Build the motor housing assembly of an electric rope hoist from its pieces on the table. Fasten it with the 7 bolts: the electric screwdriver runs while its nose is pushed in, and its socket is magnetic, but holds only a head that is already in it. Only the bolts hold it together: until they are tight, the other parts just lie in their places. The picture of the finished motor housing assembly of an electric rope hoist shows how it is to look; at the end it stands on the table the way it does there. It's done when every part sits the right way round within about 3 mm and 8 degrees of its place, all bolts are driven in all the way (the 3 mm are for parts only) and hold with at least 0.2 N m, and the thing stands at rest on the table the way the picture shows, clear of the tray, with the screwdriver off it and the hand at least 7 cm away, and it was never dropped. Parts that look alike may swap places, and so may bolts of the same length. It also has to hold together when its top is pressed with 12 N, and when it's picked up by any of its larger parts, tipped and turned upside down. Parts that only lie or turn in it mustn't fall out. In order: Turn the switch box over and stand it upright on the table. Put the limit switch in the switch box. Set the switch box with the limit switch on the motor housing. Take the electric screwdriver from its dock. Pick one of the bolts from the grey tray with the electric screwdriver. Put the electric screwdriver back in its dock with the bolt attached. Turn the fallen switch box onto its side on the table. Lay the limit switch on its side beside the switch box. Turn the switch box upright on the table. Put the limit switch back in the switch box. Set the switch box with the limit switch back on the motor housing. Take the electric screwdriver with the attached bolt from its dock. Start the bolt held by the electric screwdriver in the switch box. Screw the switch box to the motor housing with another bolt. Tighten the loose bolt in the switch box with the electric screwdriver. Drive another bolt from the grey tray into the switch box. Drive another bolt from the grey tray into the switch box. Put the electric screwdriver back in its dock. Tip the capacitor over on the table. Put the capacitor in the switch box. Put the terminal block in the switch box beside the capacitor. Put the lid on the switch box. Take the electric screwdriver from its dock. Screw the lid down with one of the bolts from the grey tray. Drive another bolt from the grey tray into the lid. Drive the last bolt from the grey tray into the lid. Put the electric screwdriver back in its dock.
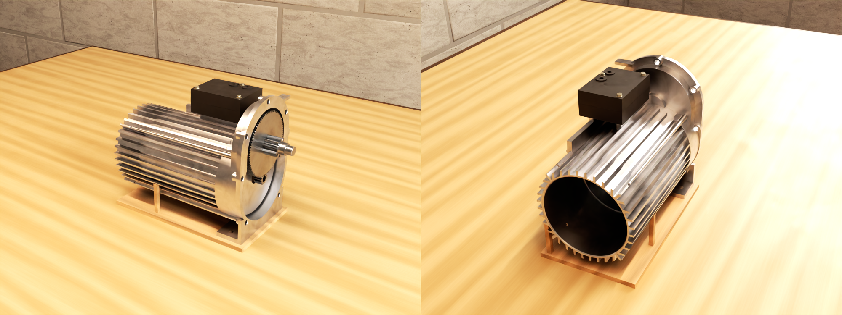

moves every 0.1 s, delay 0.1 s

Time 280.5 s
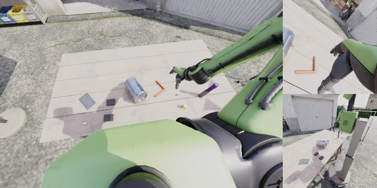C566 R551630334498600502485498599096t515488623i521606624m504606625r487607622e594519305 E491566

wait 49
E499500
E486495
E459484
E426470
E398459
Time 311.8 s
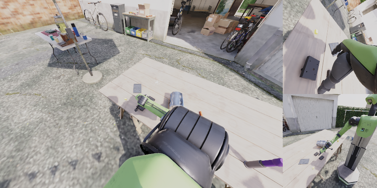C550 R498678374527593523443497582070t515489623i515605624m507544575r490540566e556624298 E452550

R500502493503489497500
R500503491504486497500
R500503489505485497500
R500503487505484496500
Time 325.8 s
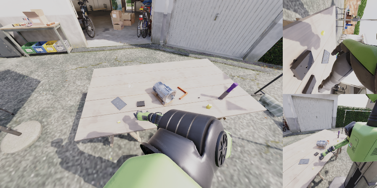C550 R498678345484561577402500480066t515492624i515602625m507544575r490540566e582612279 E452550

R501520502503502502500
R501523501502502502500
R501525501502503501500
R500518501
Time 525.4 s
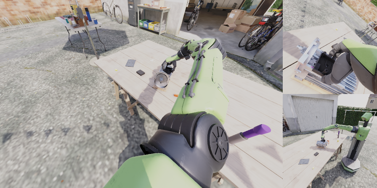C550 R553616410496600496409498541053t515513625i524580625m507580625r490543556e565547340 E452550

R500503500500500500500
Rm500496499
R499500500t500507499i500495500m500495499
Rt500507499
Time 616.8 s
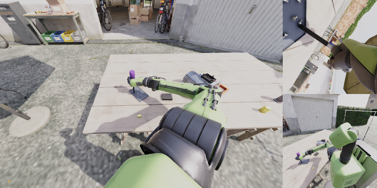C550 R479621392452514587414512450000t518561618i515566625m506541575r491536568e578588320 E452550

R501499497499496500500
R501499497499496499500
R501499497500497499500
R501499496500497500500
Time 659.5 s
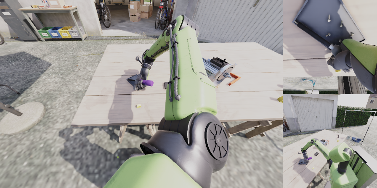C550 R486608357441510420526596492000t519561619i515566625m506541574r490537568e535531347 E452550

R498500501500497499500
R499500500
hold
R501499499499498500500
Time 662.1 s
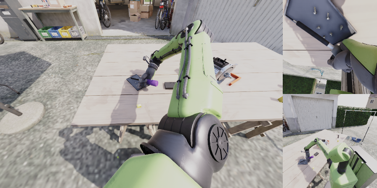C550 R493601355434492425511597479000t519561619i515566625m506541574r490536568e549535345 E452550

hold
hold
hold
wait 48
R499495501500500500500
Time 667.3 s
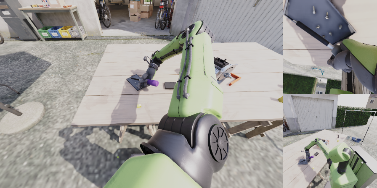C550 R493601355434491425511597479000t519561619i515566625m506541574r490536568e549535344 E452550

R499484501498501501500
R500481501497501502500
R500489500
hold
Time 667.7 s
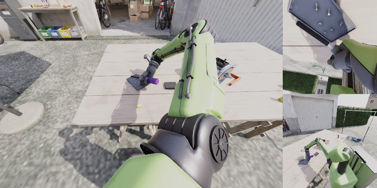C550 R493596355434487426508597476000t519561619i515566625m506541574r490536568e551534344 E452550

hold
hold
hold
hold
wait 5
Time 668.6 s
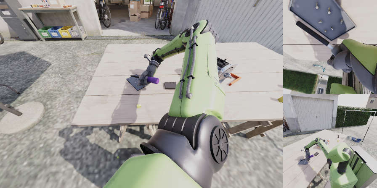C550 R494596355434487426508597476000t519561619i515566625m506541574r490536568e552534343 E452550

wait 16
R499496500
R499488500
R500481500e501482500
R500475500e501477500
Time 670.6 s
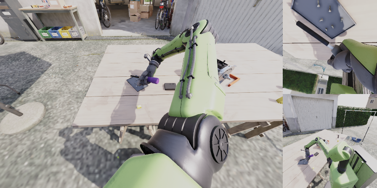C550 R493596355434487426508597476000t519561619i515566625m506541574r490536568e552535343 E452550

R499471500e500473500
R499470500e500469500
R500472499e500469500
R500476499501501499500e500471501
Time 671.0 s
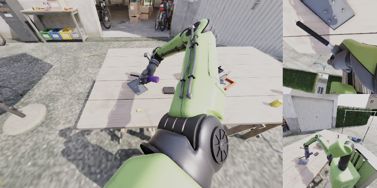C550 R493593355434486426508596475000t519561619i515566625m506541574r490536568e552535343 E452550

R500482499e500476501
R500490499e499484501
hold
hold
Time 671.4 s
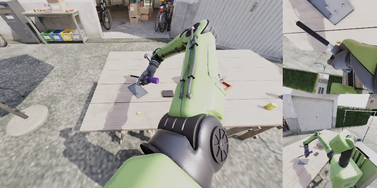C550 R493596355433487427508597475000t519561619i515566625m506541574r490536568e552535343 E452550

R499499501
hold
hold
hold
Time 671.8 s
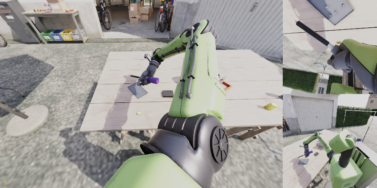C550 R493595355433487427508597475000t519561619i515566625m506541574r490536568e552534343 E452550

R500499501
R501497507500503497500
R502495514500507495500
R505491522499511493500
R507488528499514492500
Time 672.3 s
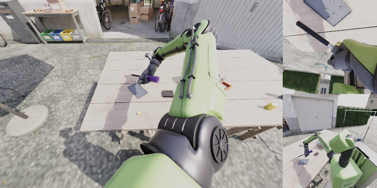C550 R494594358430488430510596474000t519561619i515566625m506541574r490536568e553534343 E452550

R508487530498515492500
R509486529497516492500
R510485528496516492500
R511484527496515493500
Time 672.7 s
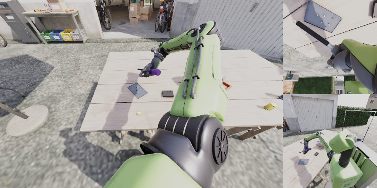C550 R497590372415495448514594468000t519561619i515566625m506541574r490536568e557535342 E452550

R512485525495515494500
R514484525495516495500
R515484524494516495500
R516484522493516496500
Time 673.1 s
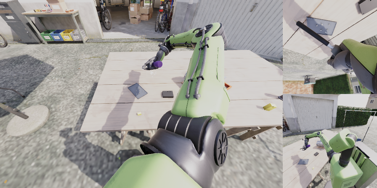C550 R503584384405500470514590458000t519561619i515566625m506541574r490536568e560536340 E452550

R516484520493515497500
R517486519493515497500
R518486518493515497500
R519485518492515498500
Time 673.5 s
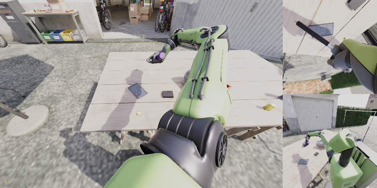C550 R511578394400504493507584446000t519561619i515566625m506541574r490536568e563537339 E452550

R519486516491515498500
R520487515491515499500
R521487514491515500500
R522487512491515500500
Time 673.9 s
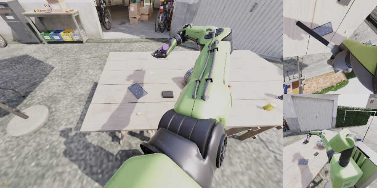C550 R520573403401506516495576435000t519561619i515566625m506541574r490536568e566538338 E452550

R523487511490514500500e505507498
R523488509490514501500
R523490509490514502500
R523489508490514502500
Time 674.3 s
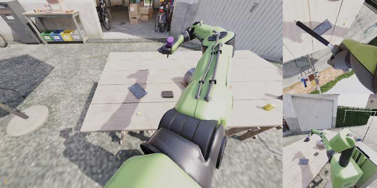C550 R531568409407509536478566428000t519561619i515566625m506541574r490536568e568540337 E452550

R524491505489513502500
R524491504489513503500
R523493504489513504500
R523494503489513504500
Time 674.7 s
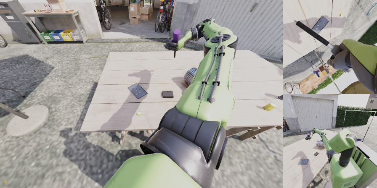C550 R542564412416512552461552424000t519561619i515566625m506541574r490536568e570542336 E452550

R523495502489512504500
R522495501489512505500
R522495500488512506500
R522496498488511506500
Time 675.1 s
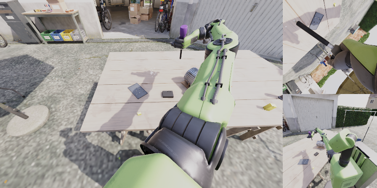C550 R553563414426516565443536426000t519561619i515566625m506541574r490536568e572544335 E452550

R518498498490509505500
R513498498493507504500
R507499499496504502500
R502499499
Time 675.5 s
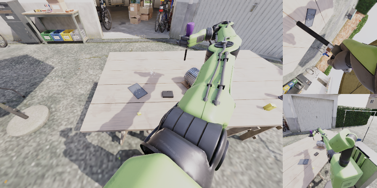C550 R561562413434521572431520431000t519561619i515566625m506541574r490536568e573546334 E452550

hold
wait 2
R499499499
R499501499499500500500
R499503499
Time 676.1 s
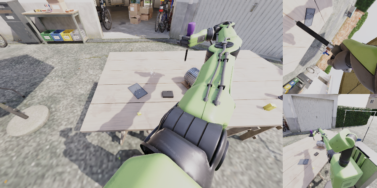C550 R562562413434521573430519431000t519561619i515566625m506541574r490536568e573547334 E452550

hold
hold
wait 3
B500500500
B494500498
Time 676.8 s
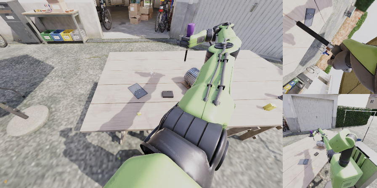C550 R562563413434521572430518431000t519561619i515566625m506541574r490536568e573547334 E452550

R503499498 B482500494
R511498495500502499500 B467501485
R523497490500503500500 B454502473
R527497486500504500500r500502495 B448503471
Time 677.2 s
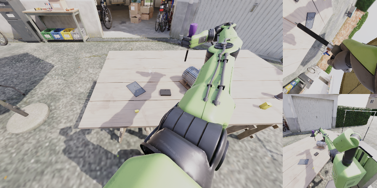C550 R565564412436522574429519433000t519561619i515566625m506542574r491536567e572547335 E452550

R517498491 B449503473
R501499498 B455503478
R490499503499499500500r500502495 B466502484
R485499505499498500500 B482502490
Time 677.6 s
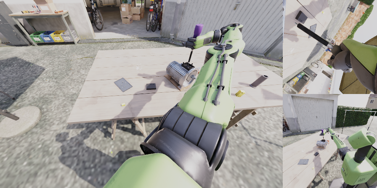C550 R570563410438521575427518434000t519561619i515566625m506541574r491535566e571549336 E452550

R484499506499498499500 B499502489
R492500504r500502495 B516502480
R507500497499501499500 B530501466
R523500490499504500500 B540501452
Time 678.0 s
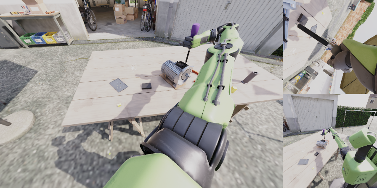C550 R567563412437521574428518433000t519561619i515566625m506541574r491535565e573548334 E452550

R532500485500506500500 B546500442
R523501489500505500500 B547500438
R509502497 B544500441
R500500500 B535500452
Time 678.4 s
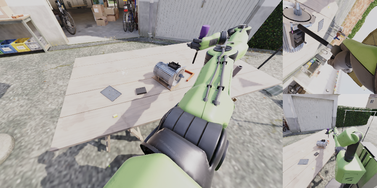C550 R578564407442521579423518438000t519561619i515566625m506541574r491535565e573550333 E452550

R494496500499498499500 B523501466
R480496506499495499500
R466497513500494499500
R465498513500494500500
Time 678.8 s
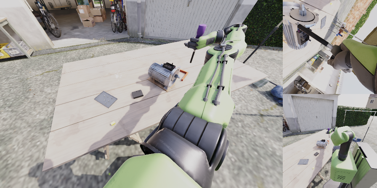C550 R571564410438522576426518435000t519561619i515566625m506541574r491535565e574549334 E452550

R473498509500496500500
R485499505
R494499501499499500500
R499498498
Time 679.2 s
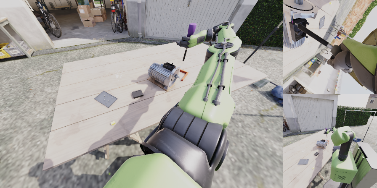C550 R562563413435521572430518431000t519561619i515566625m506541574r491535565e574547334 E452550

R501498498
R501499499
hold
B500500500
hold
R499498499
R499496499
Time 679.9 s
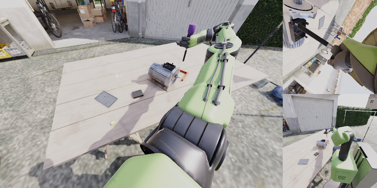C550 R562563413434521572430518431000t519561619i515566625m506541574r491535565e573547334 E452550

R500494499
R501493498
R501493498
R500495499
